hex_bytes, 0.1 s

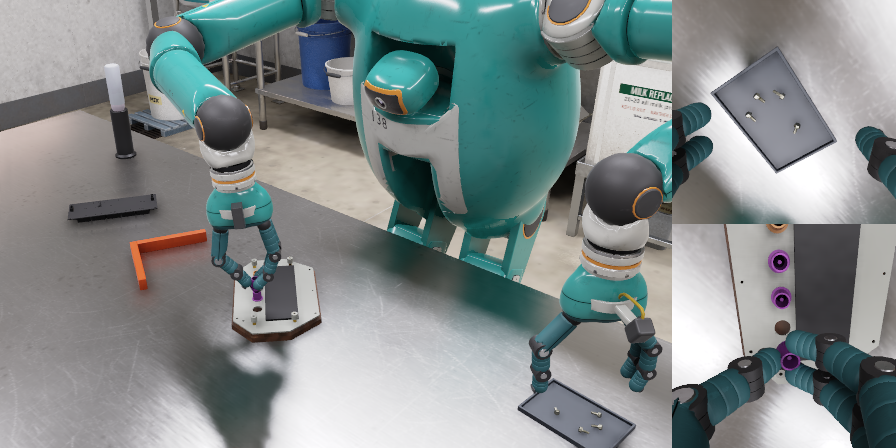R -127 536 850, 9 100 -2, 99 -9 11, 1, tips 0 -10 145, 12 9 147, -12 8 147. L 281 525 614, 1 100 0, -100 1 -10, 92, tips 0 55 146, 12 -53 147, -12 -54 146. Base. Camera 608, 0 47 88, 100 1 0

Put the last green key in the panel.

8007FF80D800800800FFA80080080080080080080080080080080080080080080044F800800800800800800800800800800800800
